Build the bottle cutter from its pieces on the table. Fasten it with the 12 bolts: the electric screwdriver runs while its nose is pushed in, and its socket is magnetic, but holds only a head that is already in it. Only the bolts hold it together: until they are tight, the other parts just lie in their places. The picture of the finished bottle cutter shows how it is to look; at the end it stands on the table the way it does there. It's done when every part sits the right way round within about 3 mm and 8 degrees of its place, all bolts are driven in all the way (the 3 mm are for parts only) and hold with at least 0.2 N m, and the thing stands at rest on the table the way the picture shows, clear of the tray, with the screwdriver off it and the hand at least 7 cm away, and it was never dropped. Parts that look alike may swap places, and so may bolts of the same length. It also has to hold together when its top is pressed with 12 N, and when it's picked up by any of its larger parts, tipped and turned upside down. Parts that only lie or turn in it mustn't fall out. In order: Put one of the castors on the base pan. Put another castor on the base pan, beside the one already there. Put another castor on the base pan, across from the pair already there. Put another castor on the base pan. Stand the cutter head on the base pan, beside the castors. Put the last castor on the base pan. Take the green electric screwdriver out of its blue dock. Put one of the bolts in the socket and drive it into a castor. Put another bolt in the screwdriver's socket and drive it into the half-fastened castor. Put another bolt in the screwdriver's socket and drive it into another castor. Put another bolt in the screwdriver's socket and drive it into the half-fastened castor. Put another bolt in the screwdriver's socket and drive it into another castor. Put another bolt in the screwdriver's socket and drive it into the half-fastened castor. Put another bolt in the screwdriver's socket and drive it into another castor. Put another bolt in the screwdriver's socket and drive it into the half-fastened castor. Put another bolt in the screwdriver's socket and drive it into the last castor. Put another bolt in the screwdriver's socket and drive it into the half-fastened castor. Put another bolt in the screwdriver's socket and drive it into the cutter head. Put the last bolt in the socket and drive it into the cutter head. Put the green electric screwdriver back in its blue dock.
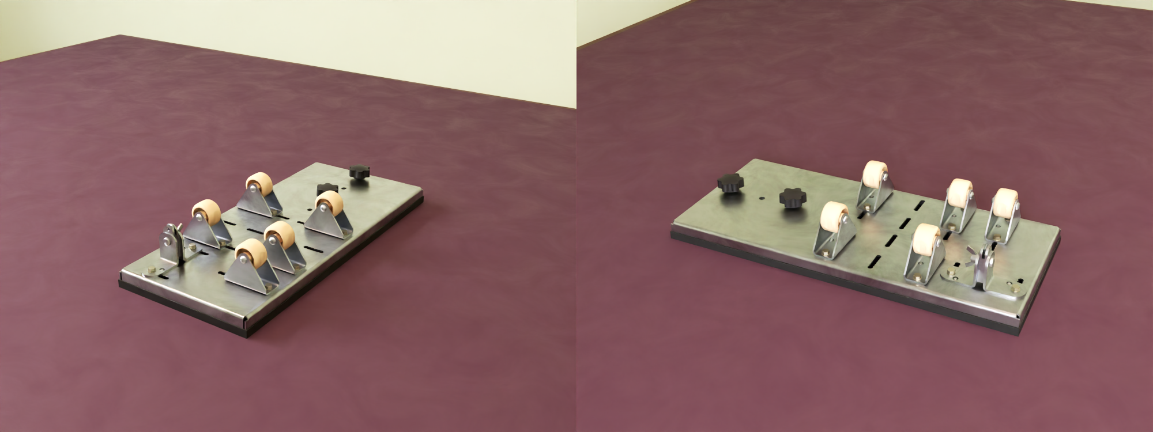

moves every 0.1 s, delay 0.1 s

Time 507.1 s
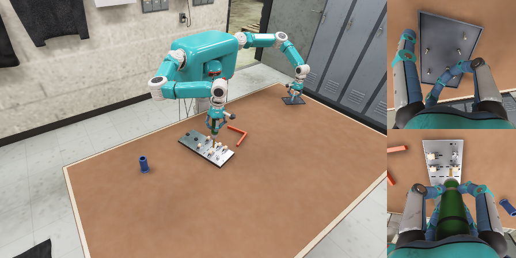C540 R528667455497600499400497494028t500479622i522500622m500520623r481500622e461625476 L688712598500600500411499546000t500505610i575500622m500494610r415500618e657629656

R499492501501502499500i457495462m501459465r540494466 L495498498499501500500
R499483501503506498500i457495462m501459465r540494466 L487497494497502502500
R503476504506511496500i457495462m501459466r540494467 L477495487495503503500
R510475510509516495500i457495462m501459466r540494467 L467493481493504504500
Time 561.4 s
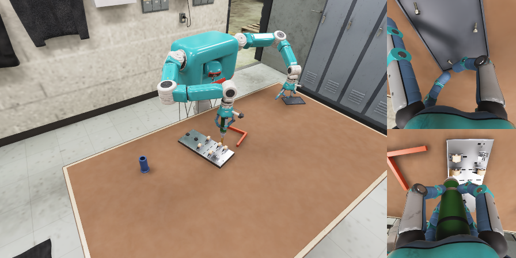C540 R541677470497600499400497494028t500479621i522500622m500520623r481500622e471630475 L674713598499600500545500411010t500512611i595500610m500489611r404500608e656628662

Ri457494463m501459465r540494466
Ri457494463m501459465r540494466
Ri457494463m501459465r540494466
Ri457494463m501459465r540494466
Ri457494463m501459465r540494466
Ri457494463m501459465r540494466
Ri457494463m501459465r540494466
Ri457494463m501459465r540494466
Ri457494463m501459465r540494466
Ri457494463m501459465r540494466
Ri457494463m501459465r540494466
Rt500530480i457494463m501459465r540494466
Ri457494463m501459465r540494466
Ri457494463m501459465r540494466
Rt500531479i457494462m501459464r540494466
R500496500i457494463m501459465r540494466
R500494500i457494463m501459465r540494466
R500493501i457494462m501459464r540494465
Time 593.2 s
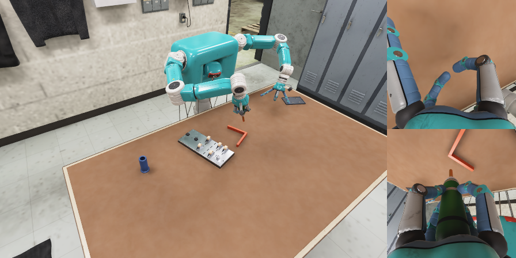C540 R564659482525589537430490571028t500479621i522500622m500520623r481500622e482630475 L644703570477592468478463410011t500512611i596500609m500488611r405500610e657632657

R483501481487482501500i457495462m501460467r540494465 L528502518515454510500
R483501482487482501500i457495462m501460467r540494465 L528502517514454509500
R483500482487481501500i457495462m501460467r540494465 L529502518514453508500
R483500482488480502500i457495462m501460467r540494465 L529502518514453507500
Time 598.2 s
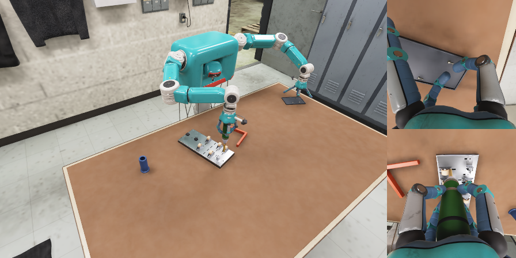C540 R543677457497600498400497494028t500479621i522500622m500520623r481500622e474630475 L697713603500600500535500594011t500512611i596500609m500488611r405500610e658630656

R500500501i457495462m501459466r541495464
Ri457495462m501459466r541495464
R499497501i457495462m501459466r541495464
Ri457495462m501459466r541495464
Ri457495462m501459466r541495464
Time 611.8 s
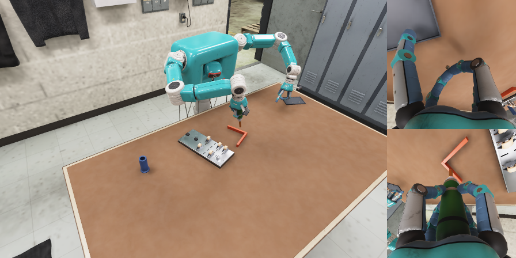C540 R562663481521592534417499555028t500479621i522500622m500520623r481500622e482631476 L660707579483596478555491417000t500505611i575500622m500495611r424500622e657629658

R514497521513514500500t500530480i457496462m501458464r541496464 L470497485485546491500
R515495520513514501500i457496462m501458464r541496463 L471495483484547490500
R515494520513513501500t500531479i457496462m501458464r541496463 L471494484483546489500
R515493521513512501500i457496462m501458464r541496464 L471494484482545489500
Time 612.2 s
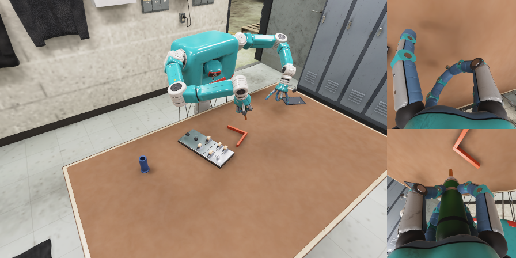C540 R570661490529585545430487570028t500479621i522500622m500520623r481500622e485633476 L647705571478593470487467407000t500505611i575500622m500495611r424500622e657631656

R514494520513512502500i457496462m501458464r541496463 L471495484482544487500
R514494520514512502500t500530480i457496462m501458464r541496464 L471495484481544486500
R513494518513510502500i457496462m501458464r541496464 L471494484480544485500
R511495516511508502500i457496462m501458464r541496463 L471494484480543485500
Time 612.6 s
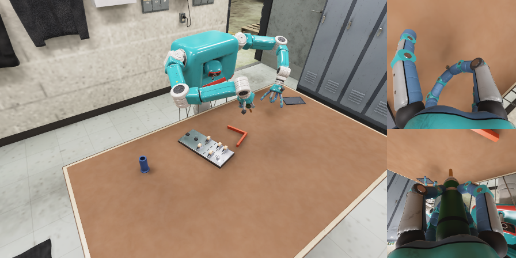C540 R577660499536575555445470578028t500479621i522500622m500520623r481500622e487637477 L635703564472588462428455448000t500505611i575500622m500495611r424500622e657635653

R509495513509507502500t500531479i457496462m501458464r541496463 L471495484480542483500
R507495511508506501500i457496462m501458464r541496463 L471495484479541482500
R506496509506505501500i457496462m501458464r541496463 L471494485478540482500m500512489
R504497507505503501500t500530480i457496462m501458464r541496464 L472494485478538482500
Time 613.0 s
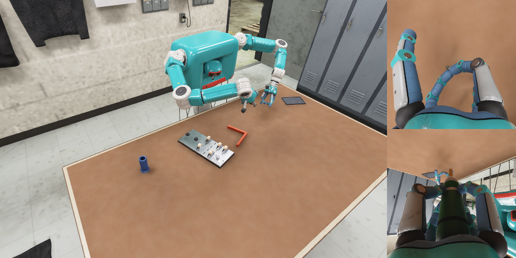C540 R581658505541568561454457578028t500479621i522500622m500520623r481500622e490639478 L622702556467583455406471515000t500505611i575500622m500495611r424500622e657640649

R503497506504502500500i457496462m501458464r541496464 L476495487481533484500
R502497504503502500500i457496462m501458464r541496464 L481496490485526487500
R502496504t500531479i457496462m501458464r541496463 L486496493489518490500
R501497504501501501500i457496462m501458464r541496463 L491497496493511494500e501499493
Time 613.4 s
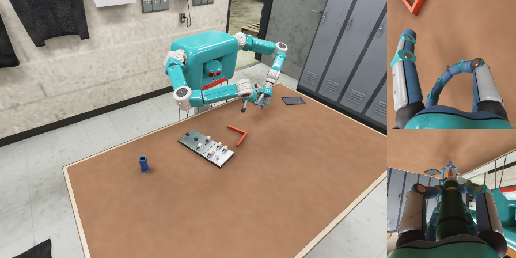C540 R583658507542564564458452577028t500479621i522500622m500520623r481500622e490641479 L612700550463578450422503563000t500505611i575500622m500495611r424500622e657643644

R500498503501501501500t500530480i457496462m501458464r541496464 L495498498496506497500t500495497
R500498501501501500500i457496462m501458464r541496463 L497498499497504498500
R500496501i457496462m501458464r541496464
Rt500531479i457496462m501458464r541496463
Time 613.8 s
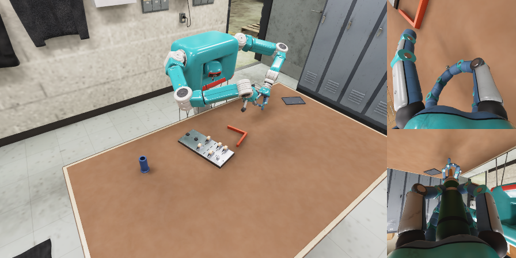C540 R584658508543564564460450577028t500479621i522500622m500520623r481500622e491641479 L609700549461576448431514571000t500505611i575500622m500495611r424500622e657643642

Ri457496462m501458464r541496463
Rt500530480i457496462m501458464r541496464
Ri457496462m501458464r541496463
Ri457496462m501458464r541496464
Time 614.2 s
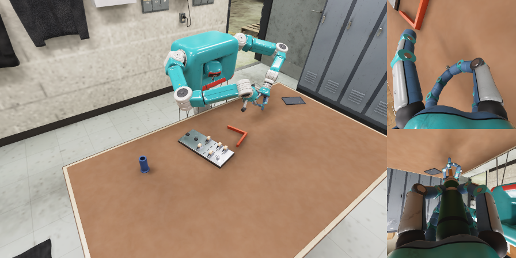C540 R584658508543564564460450577028t500479621i522500622m500520623r481500622e491641479 L609700549461576448431514571000t500505611i575500622m500495611r424500622e657643642

Rt500531479i457496462m501458464r541496463 L499499501500500499500
Ri457496462m501458464r541496463
Rt500530480i457496462m501458464r541496463
Ri457496462m501458464r541496463
Ri457496462m501458464r541496463
Ri457496462m501458464r541496463
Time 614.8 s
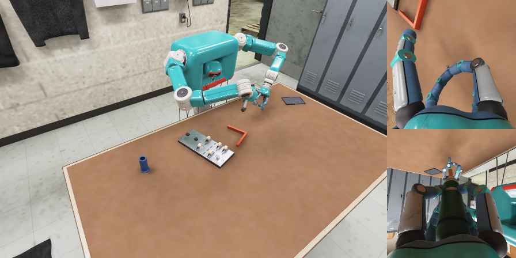C540 R584658508543564564460450577028t500479621i522500622m500520623r481500622e491641479 L609700549462577448432514571000t500505611i575500622m500495611r424500622e657643642

Rt500531479i457496462m501458464r541496463
Ri457496462m501458464r541496463
Rt500530480i457496462m501458464r541496463
Ri457496462m501458464r541496463
Ri457496462m501458464r541496463
Ri457496462m501458464r541496463
R499497501500499499500i457496462m501458464r541496463 L497494496
R499497501498497497500i457496462m501458464r541496463 L494488489m500512488
R499498501497495495500i457496462m501458464r541496463 L492483482
R499497501496494494500i457496462m501458463r541496463 L490479478
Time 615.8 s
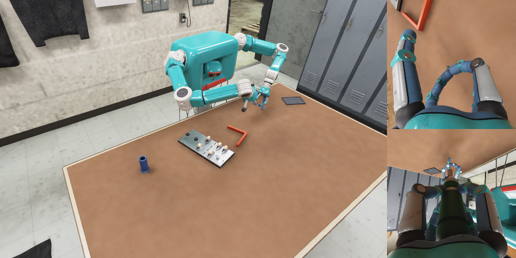C540 R584658508543564564456453576028t500479621i522500622m500520623r481500622e491642479 L607697546462577448432514571000t500505611i575500622m500495611r424500622e657643639

R499497501496494494500t500531479i457496462m501458464r541496463 L489478477
R499496501496494495500i457496462m501458463r541496463 L490479479
R499497501497496496500t500530480i457496462m501458464r541496463 L492483483
R500497500498497497500i457496462m501458464r541496463 L494488488
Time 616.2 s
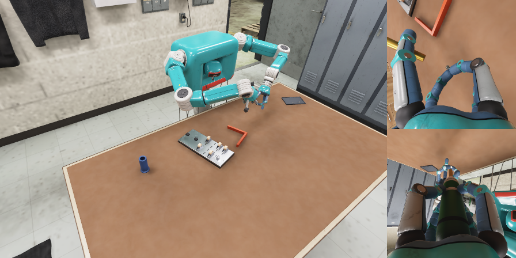C540 R584658508542564564446461574028t500479621i522500622m500520623r481500622e491642479 L603689536462577448432514572000t500505611i575500622m500495611r424500622e656641629

R499498500i457496462m501458464r541496463 L496492494
R499497501500499499500t500531479i457496462m501458463r541496463 L497495497
Ri457496462m501458463r541496463
Rt500530480i457496462m501458464r541496463 L499498500
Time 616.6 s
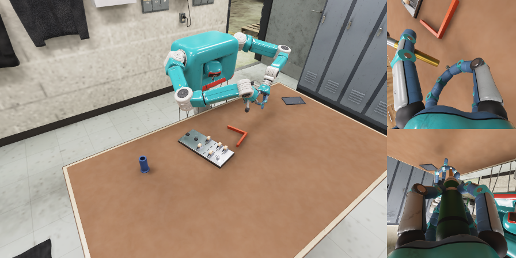C540 R584658508542564564443463574028t500479621i522500622m500520623r481500622e492642479 L602686533462577448432514572000t500505611i575500622m500495611r424500622e656641625

Ri457496462m501458463r541496463
Ri457496462m501458464r541496463
Ri457496462m501458463r541496463
Ri457496462m501458463r541496463
Ri457496462m501458463r541496463
Ri457496462m501458463r541496463
Ri457496462m501458463r541496463 Lt500496498
Ri457496462m501458463r541496463
Ri457496462m501458463r541496463 Lt500495497
Ri457496462m501458463r541496463 Lt500493495m500508494
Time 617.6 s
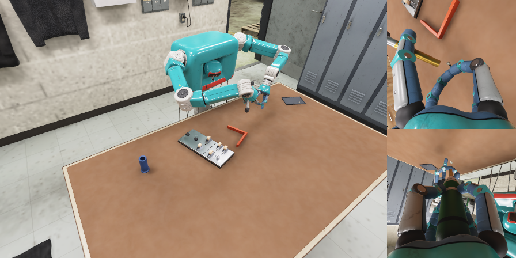C540 R584658508542564565443463574028t500479621i522500622m500520623r481500622e492642479 L602686533462577448432514572000t500505611i575500622m500496610r424500622e656641624

Ri457496462m501458463r541496463
Ri457496462m501458463r541496463 Lt500494495
Ri457496462m501458463r541496463 Lm500509494
Ri457496462m501458463r541496463
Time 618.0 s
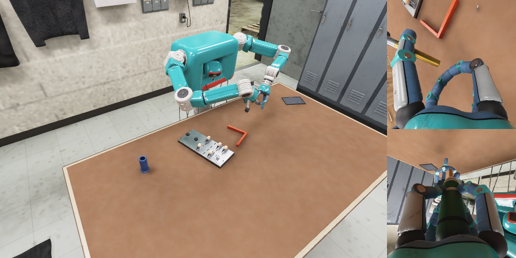C540 R584658508542564565443463574028t500479621i522500622m500520623r481500622e492642479 L602686533462577448432514572000t500504610i575500622m500496610r424500622e656641625

Ri457496462m501458463r541496463
Ri457496462m501458463r541496463 Lm500509493
Ri457496462m501458463r541496463
Ri457496462m501458463r541496463
Ri457496462m501458463r541496463
Ri457496462m501458463r541496463
Ri457496462m501458463r541496463
Ri457496462m501458463r541496463
Ri457496462m501458463r541496463
Ri457496462m501458463r541496463
Ri457496462m501458463r541496463
Ri457496462m501458463r541496463
Ri457496462m501458463r541496463
Ri457496462m501458463r541496463
Ri457496462m501458463r541496463
Ri457496462m501458463r541496463
Ri457496462m501458463r541496463
Ri457496462m501458463r541496463
Ri457496462m501458463r541496463
Ri457496462m501458463r541496463
Ri457496462m501458463r541496463
Ri457496462m501458463r541496463
Ri457496462m501458463r541496463
Ri457496462m501458463r541496463
Ri457496462m501458463r541496463
Ri457496462m501458463r541496463
Ri457496462m501458463r541496463
Ri457496462m501458463r541496463
Ri457496462m501458463r541496463
Ri457496462m501458463r541496463
Ri457496462m501458463r541496463
Ri457496462m501458463r541496463
Ri457496462m501458463r541496463
Ri457496462m501458463r541496463
Ri457496462m501458463r541496463
Ri457496462m501458463r541496463
Ri457496462m501458463r541496463
Ri457496462m501458463r541496463
Ri457496462m501458463r541496463
Ri457496462m501458463r541496463
Ri457496462m501458463r541496463
Ri457496462m501458463r541496463
Ri457496462m501458463r541496463
Ri457496462m501458463r541496463
Ri457496462m501458463r541496463
Ri457496462m501458463r541496463
Ri457496462m501458463r541496463
Ri457496462m501458463r541496463
Ri457496462m501458463r541496463
Ri457496462m501458463r541496463
Ri457496462m501458463r541496463
Ri457496462m501458463r541496463
Ri457496462m501458463r541496463
Ri457497462m501458463r541496463
Ri457497462m501458463r541496463
Ri457497462m501458463r541496463
Ri457497462m501458463r541496463
Ri457497462m501458463r541496463
Ri457497462m501458463r541496463
Ri457497462m501458463r541496463
Ri457497462m501458463r541496463
Ri457497462m501458463r541496463
Ri457497462m501458463r541496463
Ri457497462m501458463r541496463
Ri457497462m501458463r541496463
Ri457497462m501458463r541497463
Ri457497462m501458463r541497463
Ri457497462m501458463r541497463
Ri457497462m501458463r541497463
Ri457497462m501458463r541497463
Ri457497462m501458463r541497463
Ri457497462m501458463r541497463
Ri457497462m501458463r541497463
Ri457497462m501458463r541497463
Ri457497462m501458463r541497463
Ri457497462m501458463r541497463
Ri457497462m501458463r541497463
R498498500499500500500i457497462m501458463r541497463 L500499502
R494497496497500501500i457497462m501458463r541497463 L502503505
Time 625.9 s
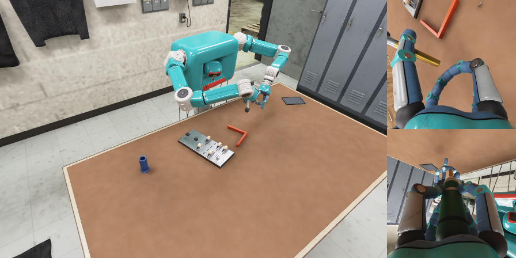C540 R584658508542564565443463574028t500479621i522500622m500520623r481500622e492642479 L602686533462577448432514571000t500504611i575500622m500496610r424500622e656641625

R488496491496501504500i457497462m501458463r541497463 L505508510
R480494486494502506500i457497462m501458463r541497463 L506512517
R474493482491502508500i457497462m501458463r541497463 L505515523501499500500
R471493479489502510500i457497462m501458463r541497463 L502519527503496502500
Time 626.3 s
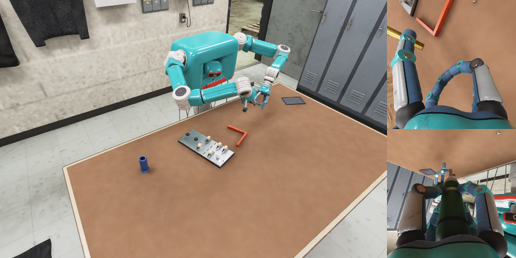C540 R579657504540570560446465577028t500479621i522500622m500520623r481500622e488639478 L604690537462577448432514572000t500504611i575500622m500496610r424500622e656642629

R469493477489503510500i457497462m501458463r541497463 L497520525507491504500i501500499
R468494476489503510500i457497462m501457463r541497463 L485517513515481506500t500498497i507500497m500504496r494500497
R468494475488503510500i457497462m501457463r541497463 L473513500522471509500t500504499i513500493m500497499r485500491
R467494474488503511500i457497462m501457463r541497463 L466510492526463510500t500507501i515500491m500492501
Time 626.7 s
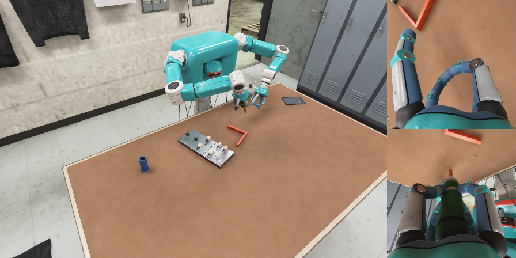C540 R566656494530584546454471584028t500479621i522500622m500520623r481500622e480630475 L602699546465581452421502561000t500504610i577500621m500496610r423500622e656646634

R467492475488503511500i457497462m501457463r541497463 L464508489526459509500t500507501i511500492r489500493
R467492476488504510500i457497462m501457463r541497463 L463507488525457507500i509500493r492500494
R467492476487504510500i457497462m501457463r541497463 L462508488524455505500i507500494r494500495
R468493476487504510500i457497462m501457463r541497463 L463508488522454502500
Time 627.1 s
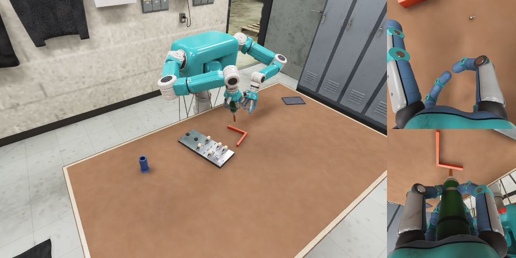C540 R552654482518594528463480591028t500479621i522500622m500520623r481500622e472622475 L587704542477592469403476503008t500511611i591500613m500490611r408500612e648655613

R470493477488503509500i457497462m501457463r541497463 L463508488520453500500
R472494480489503508500i457497462m501457462r541497462 L463508489518454498500
R476494483491503507500i457497462m501457462r541497462 L464508490516456496500r499500499
R482494487493502505500t500530481i457497462m501457463r541497463 L470507491512462495500
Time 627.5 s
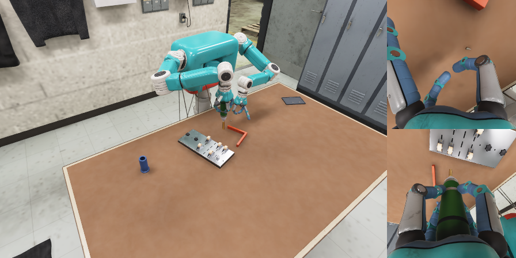C540 R539653472506599510470492595028t500479621i522500622m500520623r481500622e465617476 L572708536491599488425485435010t500512611i596500609m500489611r404500609e630661592

R487495491494501503500i457497462m501457463r541497463 L478506494508472496500
R492496495496501502500i457497462m501457463r541497463 L488506497504484498500
R495496497498501502500i457497462m501458462r541497462 L495506499501493499500
R496496498t500530480i457497462m501457462r541497462 L499505501
